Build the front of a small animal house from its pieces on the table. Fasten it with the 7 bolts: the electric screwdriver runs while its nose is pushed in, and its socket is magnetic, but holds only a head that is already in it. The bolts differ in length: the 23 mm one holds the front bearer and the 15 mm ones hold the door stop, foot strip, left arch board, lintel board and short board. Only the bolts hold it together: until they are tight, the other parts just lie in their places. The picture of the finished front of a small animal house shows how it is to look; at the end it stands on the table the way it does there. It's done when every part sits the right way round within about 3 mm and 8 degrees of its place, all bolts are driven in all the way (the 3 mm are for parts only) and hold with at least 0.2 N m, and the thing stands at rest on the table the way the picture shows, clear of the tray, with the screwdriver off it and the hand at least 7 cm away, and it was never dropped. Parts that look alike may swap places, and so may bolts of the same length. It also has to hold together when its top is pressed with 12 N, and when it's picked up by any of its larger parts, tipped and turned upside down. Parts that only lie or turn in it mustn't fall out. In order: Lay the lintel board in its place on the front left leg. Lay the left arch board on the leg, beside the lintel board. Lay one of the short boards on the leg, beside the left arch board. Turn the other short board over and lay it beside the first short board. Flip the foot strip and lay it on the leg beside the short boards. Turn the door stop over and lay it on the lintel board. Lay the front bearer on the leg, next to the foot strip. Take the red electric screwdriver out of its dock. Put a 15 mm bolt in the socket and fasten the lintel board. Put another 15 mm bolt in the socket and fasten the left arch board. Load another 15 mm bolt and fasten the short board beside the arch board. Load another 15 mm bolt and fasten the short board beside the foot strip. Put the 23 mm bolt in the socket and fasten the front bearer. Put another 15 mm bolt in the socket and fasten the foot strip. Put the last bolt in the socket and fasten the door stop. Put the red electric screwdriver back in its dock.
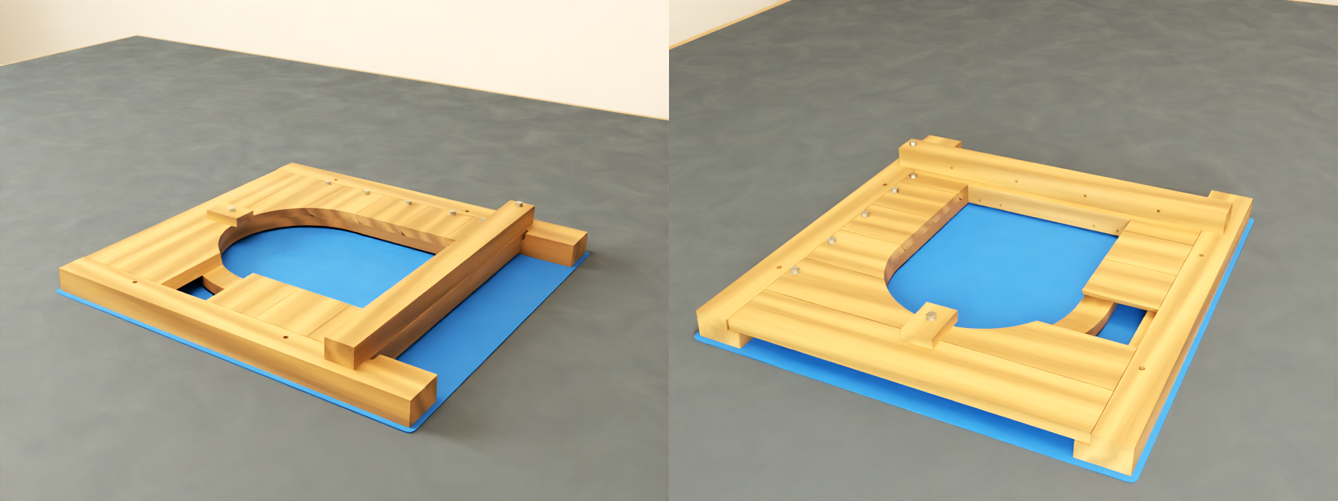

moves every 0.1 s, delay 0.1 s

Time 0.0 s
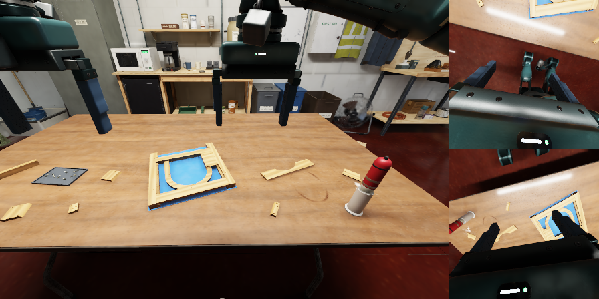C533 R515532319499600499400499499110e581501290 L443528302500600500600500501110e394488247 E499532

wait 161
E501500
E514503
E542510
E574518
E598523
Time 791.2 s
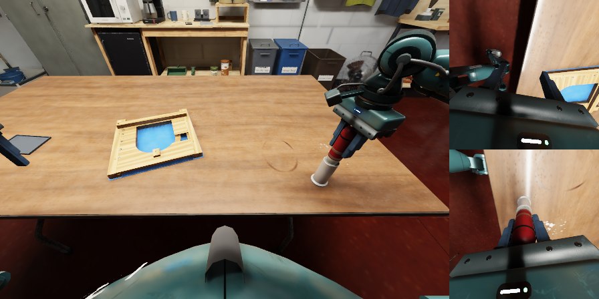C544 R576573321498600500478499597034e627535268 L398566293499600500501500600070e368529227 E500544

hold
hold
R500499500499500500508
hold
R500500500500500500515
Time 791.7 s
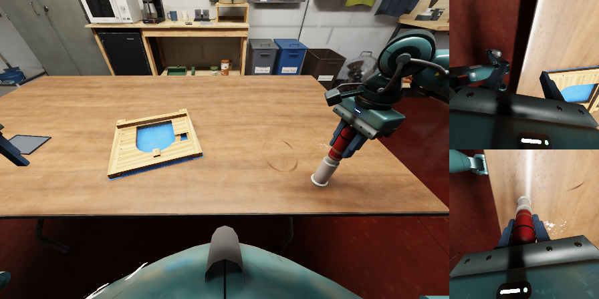C544 R576573321498600499478500597034e627535268 L398566293499600500501500600070e368529227 E500544

hold
hold
hold
R500500499500500500514
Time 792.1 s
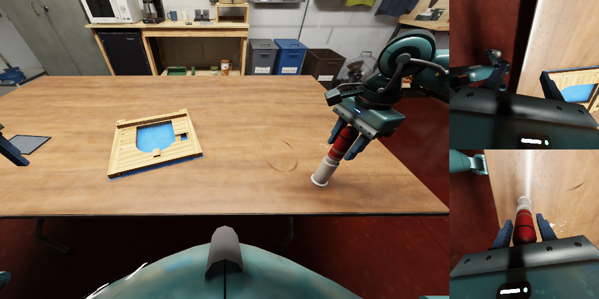C544 R576573321498600500478500597049e627535268 L398566293499600500501500600070e368529227 E500544

hold
R500500500
hold
R500500501500500500507
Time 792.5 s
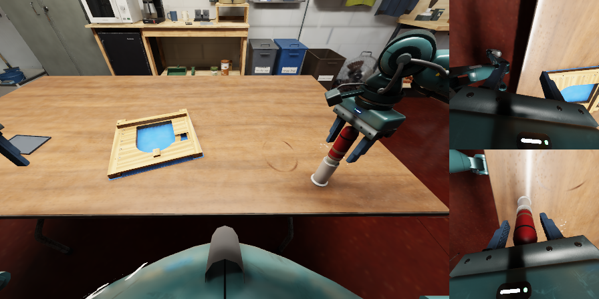C544 R576573321498600500478500597063e627535268 L398566293499600500501500600070e368529227 E500544

hold
R500499500
hold
R500498500
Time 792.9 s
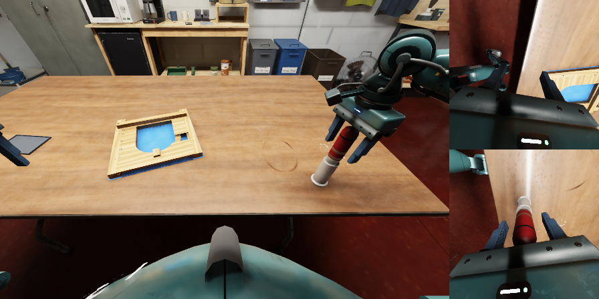C544 R576573321498600500478500597070e627535268 L398566293499600500501500600070e368529227 E500544

R500493500
R500486500
R499479499
R499473499
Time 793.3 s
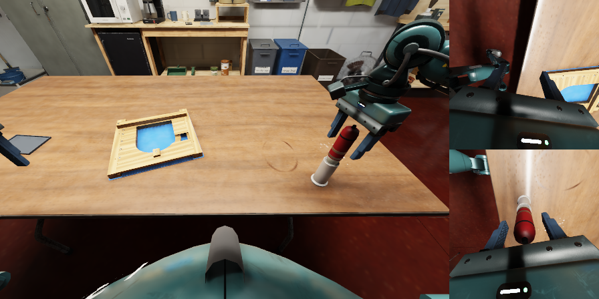C544 R576569321498600500478500597070e627534269 L398566293499600500501500600070e368529227 E500544

R499467500
R499466501e495480504
R500469501e496477501
R501475500
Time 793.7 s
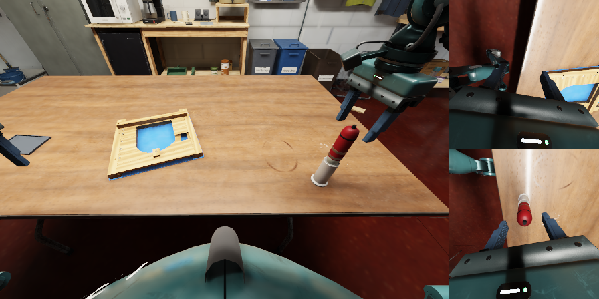C544 R575555321498600500478500597070e625529271 L398566293499600500501500600070e368529227 E500544

R500484500e497487500
R500491500
hold
R500499500
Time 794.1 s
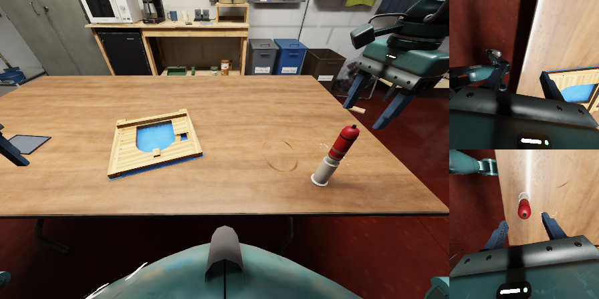C544 R576548321498600500478500597070e624523271 L398566293499600500501500600070e368529227 E500544

hold
hold
hold
hold
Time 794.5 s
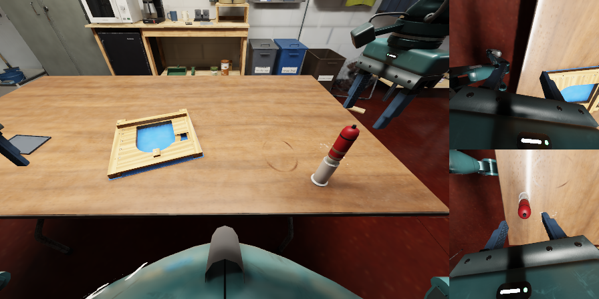C544 R576548321498600500478500597070e624522271 L398566293499600500501500600070e368529227 E500544

hold
hold
hold
hold
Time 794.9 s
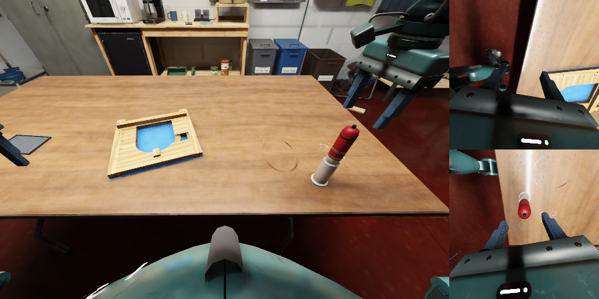C544 R576548321498600500478500597070e624522271 L398566293499600500501500600070e368529227 E500544

done
